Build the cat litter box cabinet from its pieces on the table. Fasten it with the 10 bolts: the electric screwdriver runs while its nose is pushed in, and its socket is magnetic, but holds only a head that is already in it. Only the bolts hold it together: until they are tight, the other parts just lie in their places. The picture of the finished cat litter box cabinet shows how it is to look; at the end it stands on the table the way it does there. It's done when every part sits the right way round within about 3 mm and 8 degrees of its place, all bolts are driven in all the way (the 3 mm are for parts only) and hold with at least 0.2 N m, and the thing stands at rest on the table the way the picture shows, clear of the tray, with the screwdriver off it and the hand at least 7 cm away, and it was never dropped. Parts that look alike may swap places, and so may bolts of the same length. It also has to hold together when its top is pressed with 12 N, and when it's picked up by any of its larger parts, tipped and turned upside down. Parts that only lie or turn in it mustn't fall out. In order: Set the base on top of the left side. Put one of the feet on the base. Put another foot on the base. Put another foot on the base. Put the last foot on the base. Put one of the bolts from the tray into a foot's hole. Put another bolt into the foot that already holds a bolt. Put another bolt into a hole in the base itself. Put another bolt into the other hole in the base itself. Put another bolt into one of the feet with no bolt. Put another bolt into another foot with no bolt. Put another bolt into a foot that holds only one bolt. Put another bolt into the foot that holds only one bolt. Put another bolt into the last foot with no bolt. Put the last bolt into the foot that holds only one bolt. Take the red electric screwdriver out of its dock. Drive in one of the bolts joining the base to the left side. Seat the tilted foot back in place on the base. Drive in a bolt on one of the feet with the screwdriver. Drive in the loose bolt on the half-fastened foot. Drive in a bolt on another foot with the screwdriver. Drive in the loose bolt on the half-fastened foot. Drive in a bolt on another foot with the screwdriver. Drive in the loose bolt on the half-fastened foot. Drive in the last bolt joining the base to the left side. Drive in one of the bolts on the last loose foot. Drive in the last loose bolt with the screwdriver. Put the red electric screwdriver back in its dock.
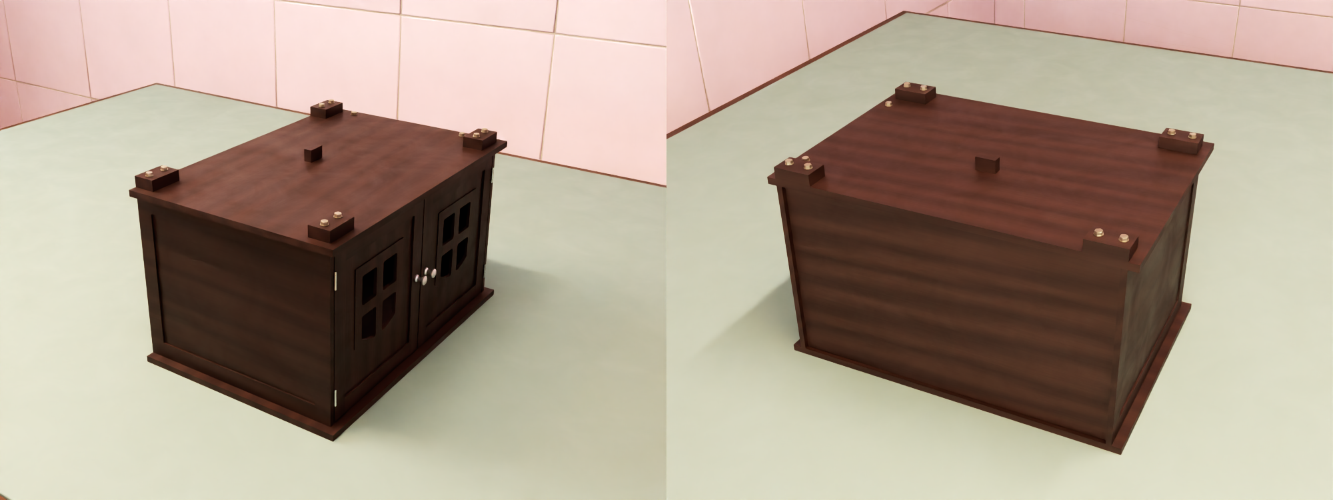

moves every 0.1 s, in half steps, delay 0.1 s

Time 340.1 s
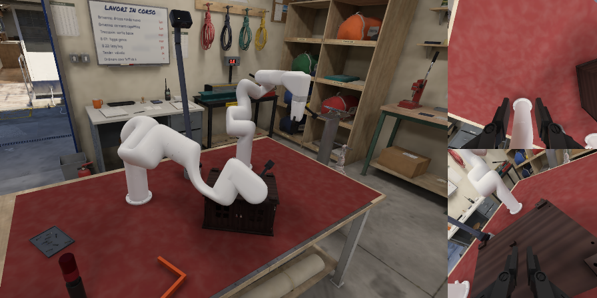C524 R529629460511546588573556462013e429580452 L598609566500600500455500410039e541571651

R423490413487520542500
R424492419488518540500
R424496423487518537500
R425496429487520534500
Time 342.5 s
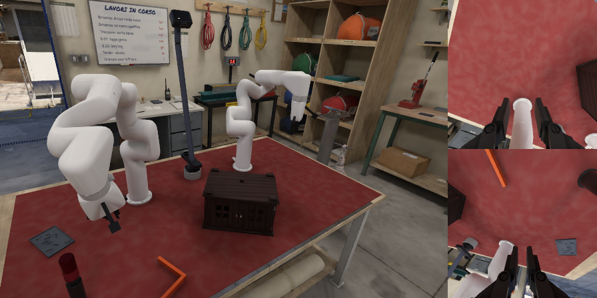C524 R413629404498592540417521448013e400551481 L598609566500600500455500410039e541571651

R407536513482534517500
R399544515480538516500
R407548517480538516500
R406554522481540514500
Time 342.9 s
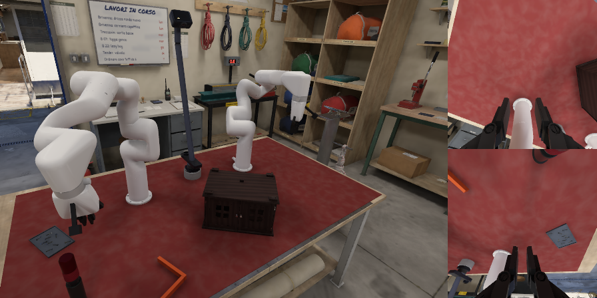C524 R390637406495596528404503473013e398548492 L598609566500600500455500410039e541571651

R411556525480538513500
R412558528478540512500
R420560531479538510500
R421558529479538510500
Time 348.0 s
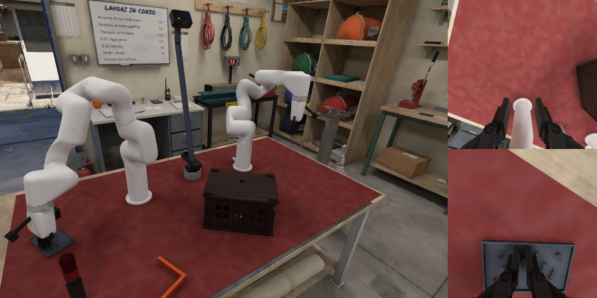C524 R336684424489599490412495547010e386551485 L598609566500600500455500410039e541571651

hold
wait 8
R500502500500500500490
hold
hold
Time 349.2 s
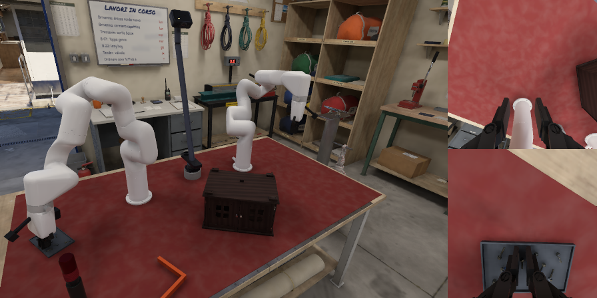C524 R337684424489599490412496548007e386551485 L598609566500600500455500410039e541571651

R499502502
hold
R499502502
hold
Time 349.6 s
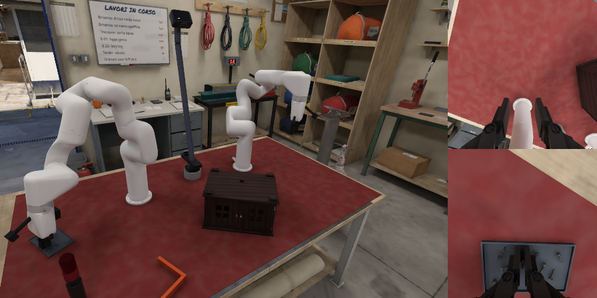C524 R336684424489599490412496548006e386551485 L598609566500600500455500410039e541571651

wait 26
R499498502
R500494500
R503484499500498500500
R509474494503496499500
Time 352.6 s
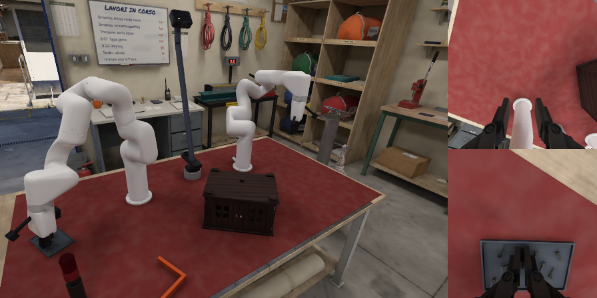C524 R337683424490599490412496547006e387551487 L598609566500600500455500410039e541571651

R525462490505490496500
R544454484508484496500
R563442477510476492500
R577438474514470490500
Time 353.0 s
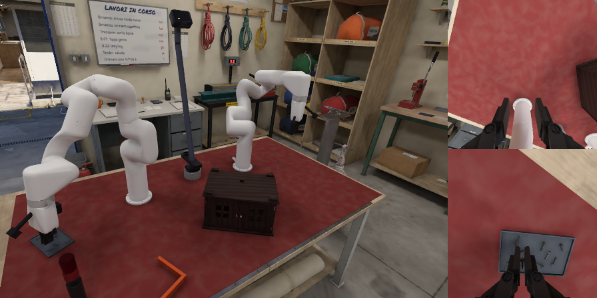C524 R345674421493600494407496538006e391548494 L598609566500600500455500410039e541571651

R586434471514468490500
R589434470513466487500
R585438473513466487500
R584438471513466484500
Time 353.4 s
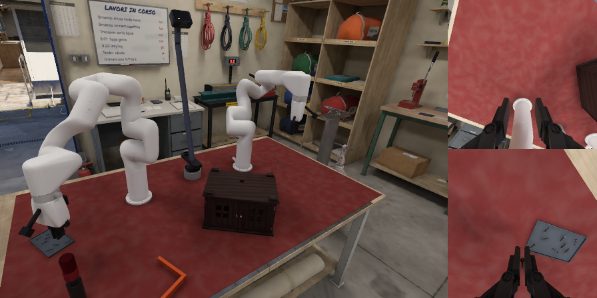C524 R362660416501600502401501515006e396547500 L598609566500600500455500410039e541571651

R588440472513468484500
R588440472511468483500
R596438470511466483500
R600440473509464482500
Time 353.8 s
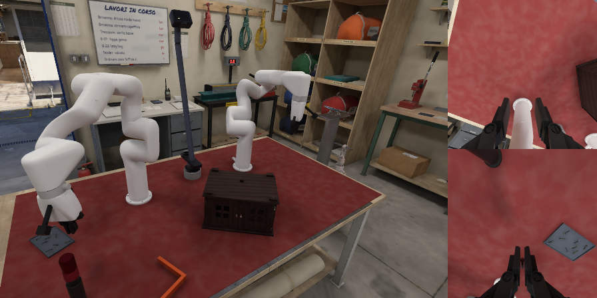C524 R381648410510599511401511492006e397547500 L598609566500600500455500410039e541571651

R601446478509464482500
R603448479509466479500
R601458485509468479500
R604462487507468478500
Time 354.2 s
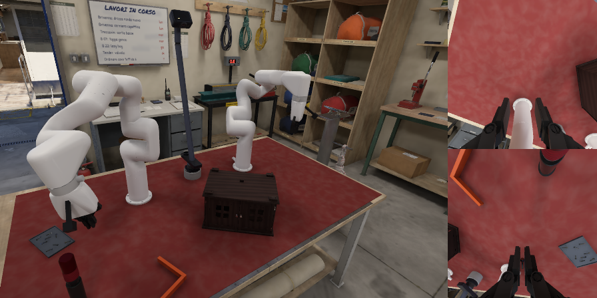C524 R401637406519596520408524470006e398548496 L598609566500600500455500410039e541571651

R605470493506468480500
R605474497504470479500
R612480505505468477500
R606488510503470478500
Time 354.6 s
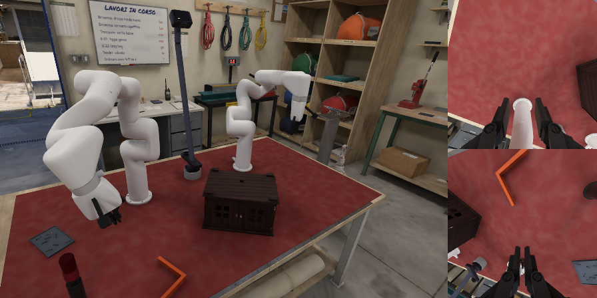C524 R423632406527592528422538451006e400549491 L598609566500600500455500410039e541571651

R604494514504472476500
R609498517502470475500
R607502520502472475500
R604500524499472476500
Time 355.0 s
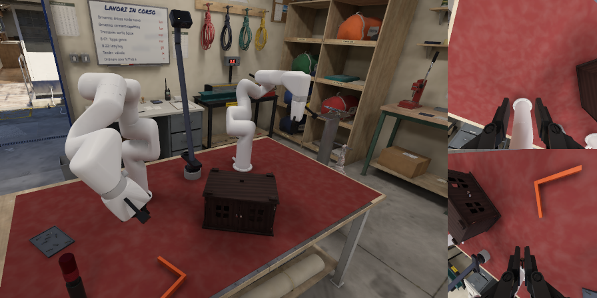C524 R445631409535586536441550437006e402550487 L598609566500600500455500410039e541571651

R605500526499472476500
R605502534499472473500e505506482
R600504537499476473500
R601500543499476473500
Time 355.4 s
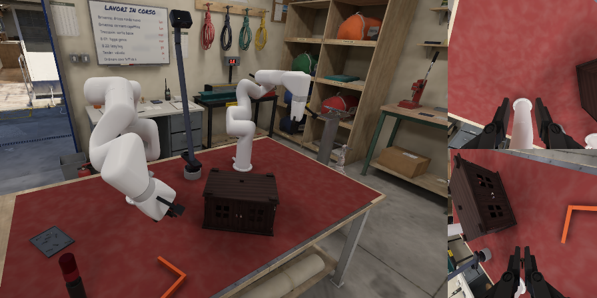C524 R467632415542580544464559427006e403551483 L598609566500600500455500410039e541571651

R599498549499476473500
R596496551497476472500
R592498554495478471500
R588500559495478471500
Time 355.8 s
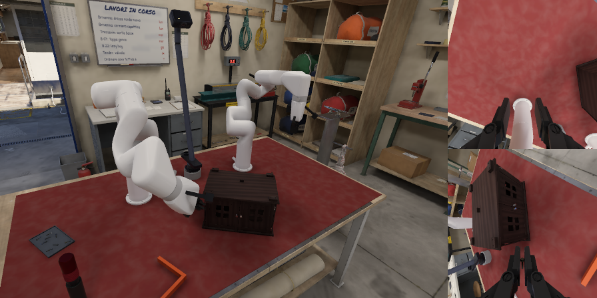C524 R484631424548573549486562422006e405551482 L598609566500600500455500410039e541571651

R587500565495478471500
R583498570495478471500
R581498573494480470500
R582498576495482468500
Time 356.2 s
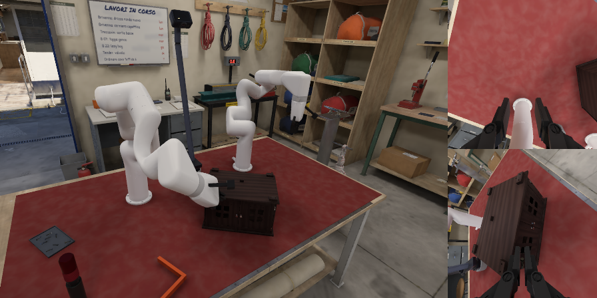C524 R504631440554563556515558420006e409552482 L598609566500600500455500410039e541571651

R583498581493482467500
R581498585493482467500
R577496587492482466500
R573496585492482466500
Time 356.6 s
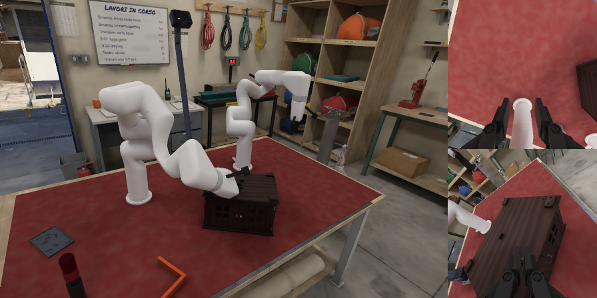C524 R521630457559552561539548422006e412552482 L598609566500600500455500410039e541571651

R570496582492484466500
R568500586493486467500
R568500586492488466500
R569498584490488467500
